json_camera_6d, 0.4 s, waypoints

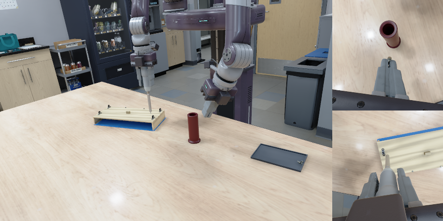R -81 -115 1035, 9 92 37, -92 -6 38, 36. L 136 6 835, -26 70 66, 94 2 35, 2. Base. Camera 487, -10 -92 -39
{"right": {"position": [-0.081, -0.115, 1.035], "rotation": [-0.375, 0.380, -0.845, -0.922, -0.062, 0.381], "gripper": 0.036}, "left": {"position": [0.136, 0.006, 0.835], "rotation": [-0.230, -0.710, 0.665, 0.937, 0.024, 0.349], "gripper": 0.002}, "base": [0.000, 0.000, 0.000]}

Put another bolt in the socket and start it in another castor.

{"right": {"position": [-0.081, -0.115, 1.035], "rotation": [-0.375, 0.380, -0.845, -0.922, -0.061, 0.382], "gripper": 0.000}, "left": {"position": [0.026, 0.004, 0.929], "rotation": [-0.432, -0.805, 0.407, 0.829, -0.176, 0.531], "gripper": 0.000}, "base": [0.000, 0.000, 0.000]}
